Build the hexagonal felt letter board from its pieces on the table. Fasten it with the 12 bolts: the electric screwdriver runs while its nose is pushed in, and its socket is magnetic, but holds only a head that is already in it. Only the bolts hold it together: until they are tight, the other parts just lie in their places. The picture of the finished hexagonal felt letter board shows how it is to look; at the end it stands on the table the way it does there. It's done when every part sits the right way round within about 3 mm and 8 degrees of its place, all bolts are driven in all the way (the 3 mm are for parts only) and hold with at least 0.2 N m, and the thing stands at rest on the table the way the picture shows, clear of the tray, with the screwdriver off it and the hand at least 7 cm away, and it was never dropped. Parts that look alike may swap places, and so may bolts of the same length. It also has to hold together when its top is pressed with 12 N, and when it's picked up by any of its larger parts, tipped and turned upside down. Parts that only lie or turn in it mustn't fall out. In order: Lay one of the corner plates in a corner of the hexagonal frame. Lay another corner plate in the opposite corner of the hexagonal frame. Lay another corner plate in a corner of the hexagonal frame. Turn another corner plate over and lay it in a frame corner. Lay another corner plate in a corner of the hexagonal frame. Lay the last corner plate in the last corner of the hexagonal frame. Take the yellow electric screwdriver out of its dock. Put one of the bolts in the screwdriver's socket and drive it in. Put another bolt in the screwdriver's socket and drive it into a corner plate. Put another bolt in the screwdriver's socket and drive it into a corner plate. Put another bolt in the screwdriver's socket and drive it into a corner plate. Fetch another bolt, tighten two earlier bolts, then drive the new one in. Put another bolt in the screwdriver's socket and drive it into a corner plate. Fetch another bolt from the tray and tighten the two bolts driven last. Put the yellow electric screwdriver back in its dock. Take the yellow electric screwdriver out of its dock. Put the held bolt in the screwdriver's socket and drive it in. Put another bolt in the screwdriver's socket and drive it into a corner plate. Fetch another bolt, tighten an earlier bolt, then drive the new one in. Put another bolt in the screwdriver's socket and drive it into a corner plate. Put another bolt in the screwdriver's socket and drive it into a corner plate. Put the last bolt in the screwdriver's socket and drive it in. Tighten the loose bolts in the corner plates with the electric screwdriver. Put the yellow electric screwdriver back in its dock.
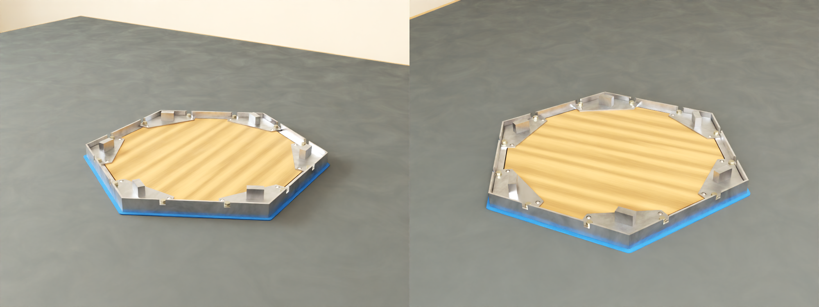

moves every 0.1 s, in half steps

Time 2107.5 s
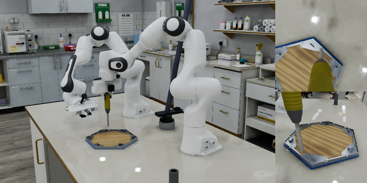C513 R421650741562526426423500436010e429536830 L451621725497600503574500567034e555520690

L498498499500502500500
L491498496500510500500
L482498491500522500500
L468500484500538500500
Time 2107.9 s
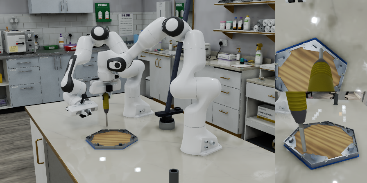C513 R421650741562526426423500436010e430536830 L449622724498600503582500557034e554520691

L457500478500550500500
L453498474500554500500
L455496478502552501500
L466496483502540501500
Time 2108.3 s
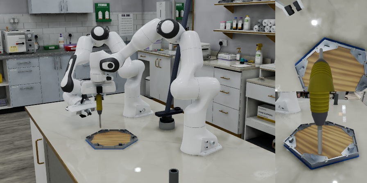C513 R421650741561526426423500436010e430536830 L439622719500600504598500521034e547523692

L479498489502524501500
L491498496499510502500
L496498498
L500498500500500500500
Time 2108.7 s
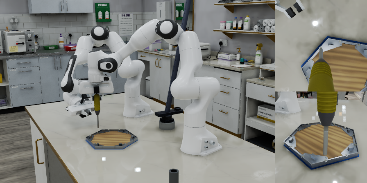C513 R421650741562526426423500436010e430536830 L437622718499600504599500513034e545524692

hold
hold
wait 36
L500500500
L501506498
